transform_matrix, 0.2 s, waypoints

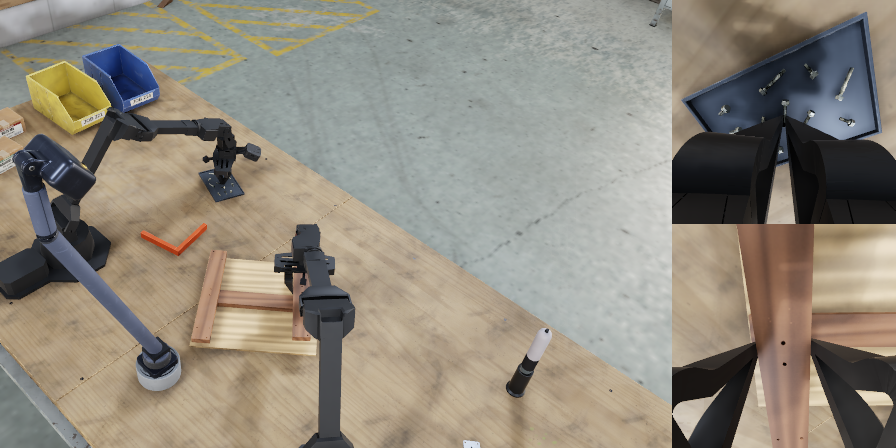R 382 -95 75, -1 0 -100, -69 73 0, 43. L 563 413 15, 0 0 -100, 71 70 0, 2. Camera -453 -778 1339, 59 43 -69, 66 -74 10
right matrix: -0.726 -0.688 -0.005 0.382 -0.688 0.726 0.001 -0.095 0.003 0.005 -1.000 0.075; gripper: 0.043
left matrix: -0.702 0.712 0.001 0.563 0.712 0.702 -0.001 0.413 -0.001 0.000 -1.000 0.015; gripper: 0.002

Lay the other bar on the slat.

right matrix: -0.726 -0.688 -0.005 0.383 -0.688 0.726 0.001 -0.097 0.003 0.005 -1.000 0.061; gripper: 0.034
left matrix: -0.706 0.708 0.002 0.562 0.708 0.706 -0.001 0.414 -0.002 0.000 -1.000 0.015; gripper: 0.000
